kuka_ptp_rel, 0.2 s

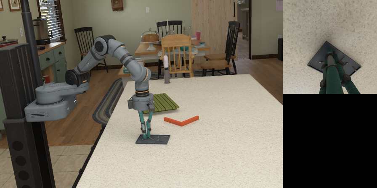R joints -17 49 45 87 -15 56 152, 570 -180 15, 0 0 -100, 32 95 0, 10. Torso joints 648. Base. Camera 714 -1645 631, -10 96 -27, 99 8 -8

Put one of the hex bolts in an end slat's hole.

PTP_REL {A1 -0.03, A2 0.06, A3 -0.04, A4 0.06, A5 0.05, A6 -0.07, A7 -0.03}
GRIP(13.0)
